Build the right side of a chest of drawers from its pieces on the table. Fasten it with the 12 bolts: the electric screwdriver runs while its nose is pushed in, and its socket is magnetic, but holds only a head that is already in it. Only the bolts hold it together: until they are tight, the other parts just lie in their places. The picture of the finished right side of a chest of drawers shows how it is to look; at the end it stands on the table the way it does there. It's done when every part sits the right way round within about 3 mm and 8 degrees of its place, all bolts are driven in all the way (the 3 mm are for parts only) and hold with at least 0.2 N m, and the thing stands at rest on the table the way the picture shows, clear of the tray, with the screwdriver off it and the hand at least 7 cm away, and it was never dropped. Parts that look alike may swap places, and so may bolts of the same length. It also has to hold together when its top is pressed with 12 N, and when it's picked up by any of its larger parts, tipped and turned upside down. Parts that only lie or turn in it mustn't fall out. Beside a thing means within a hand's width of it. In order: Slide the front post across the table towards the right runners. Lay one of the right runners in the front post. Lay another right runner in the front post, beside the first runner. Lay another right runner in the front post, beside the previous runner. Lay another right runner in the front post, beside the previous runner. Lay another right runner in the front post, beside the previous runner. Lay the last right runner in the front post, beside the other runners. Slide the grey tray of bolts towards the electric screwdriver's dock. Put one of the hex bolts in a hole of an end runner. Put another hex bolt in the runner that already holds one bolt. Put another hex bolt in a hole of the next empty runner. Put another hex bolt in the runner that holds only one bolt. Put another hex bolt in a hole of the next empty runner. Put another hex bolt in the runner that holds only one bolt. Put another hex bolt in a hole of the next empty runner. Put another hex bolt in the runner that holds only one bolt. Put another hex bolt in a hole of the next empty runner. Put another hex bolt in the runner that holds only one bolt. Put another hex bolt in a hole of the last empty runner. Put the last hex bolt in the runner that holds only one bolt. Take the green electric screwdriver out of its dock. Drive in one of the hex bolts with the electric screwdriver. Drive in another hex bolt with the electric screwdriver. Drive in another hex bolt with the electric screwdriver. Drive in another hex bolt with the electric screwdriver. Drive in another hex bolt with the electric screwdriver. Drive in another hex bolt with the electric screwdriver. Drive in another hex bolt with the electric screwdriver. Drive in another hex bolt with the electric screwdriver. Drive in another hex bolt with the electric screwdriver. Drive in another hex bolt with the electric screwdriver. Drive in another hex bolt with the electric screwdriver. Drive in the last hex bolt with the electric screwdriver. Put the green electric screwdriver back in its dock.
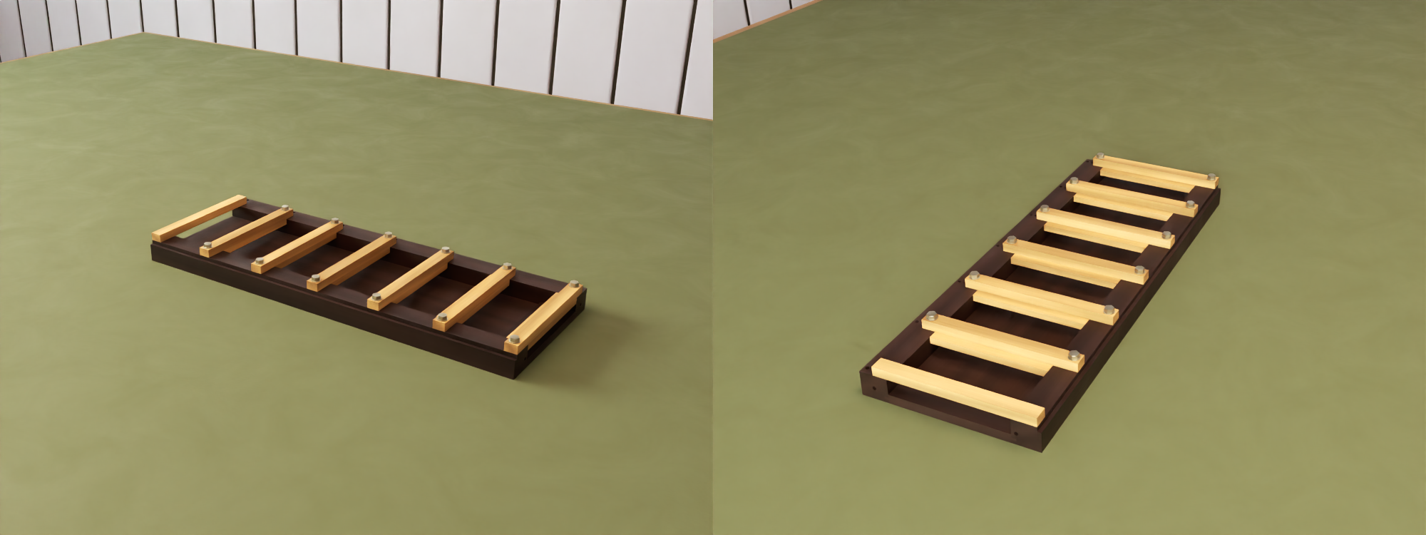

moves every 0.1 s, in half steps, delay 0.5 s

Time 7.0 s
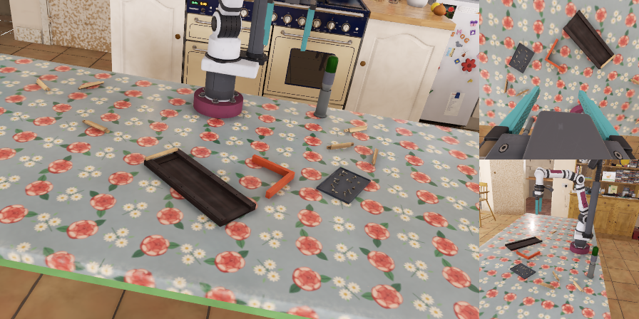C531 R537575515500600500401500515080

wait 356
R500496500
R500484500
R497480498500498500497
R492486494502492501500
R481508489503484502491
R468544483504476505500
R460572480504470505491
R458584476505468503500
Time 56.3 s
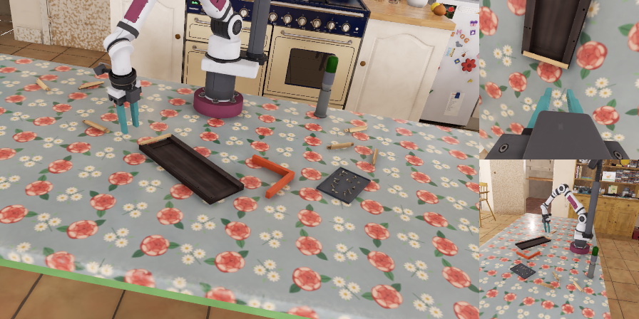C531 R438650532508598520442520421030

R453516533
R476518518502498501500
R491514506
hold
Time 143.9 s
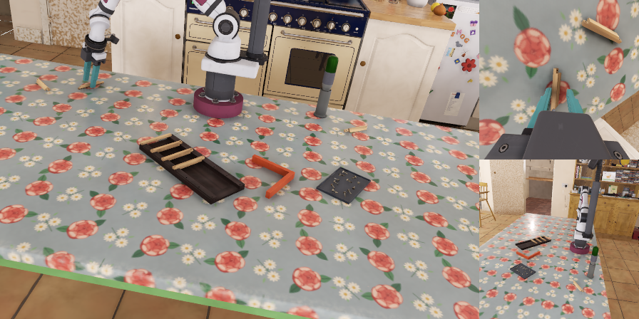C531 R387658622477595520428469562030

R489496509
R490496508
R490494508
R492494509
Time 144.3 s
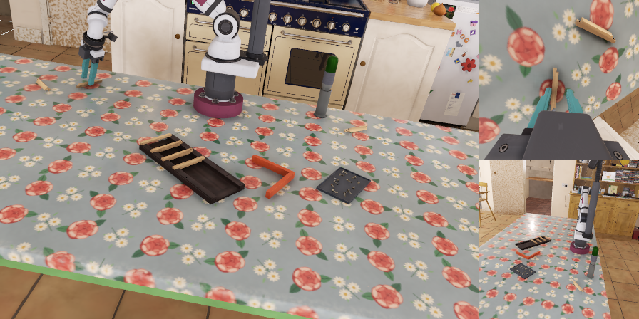C531 R385656623477595520428469562030

R492494509
R495494504496500495500
R501496498491500489500
R506500495485500483500
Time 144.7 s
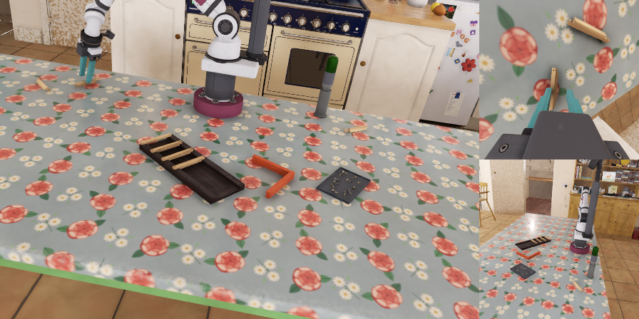C531 R383655625477595520428469562030

R510504492480500477500
R510504490480500477500
R510504490482500480500
R507504493487500487500
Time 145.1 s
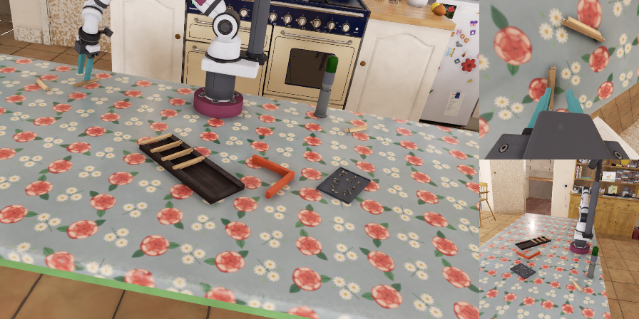C531 R382654627480596518427473563030

R502502497495500494500
R500500500
hold
hold
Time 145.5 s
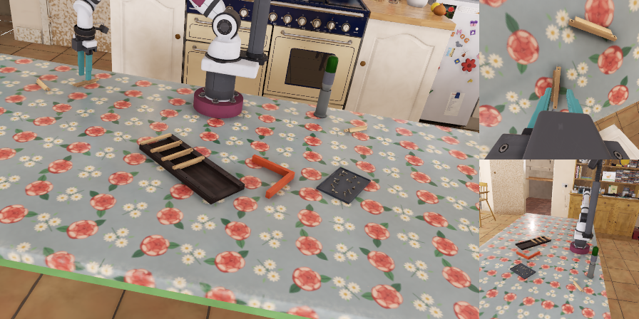C531 R384654625496600505424494565030

hold
hold
hold
hold
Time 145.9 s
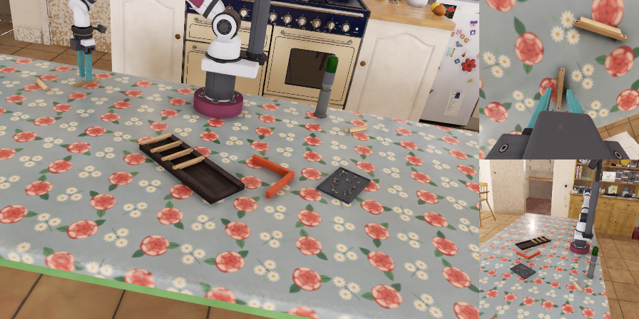C531 R384655624501600501424500565030

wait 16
R500504500500500500497
R500510500
R500516500500500500505
R500520500
R500518500
R500512500
R499506502
hold
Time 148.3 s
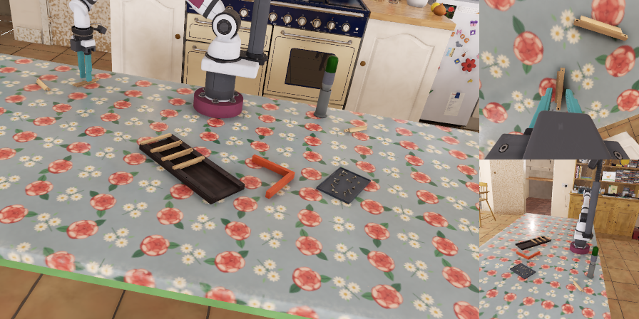C531 R384656624501600501424500565025

R500502500500500500496
hold
hold
R500498500500500500496
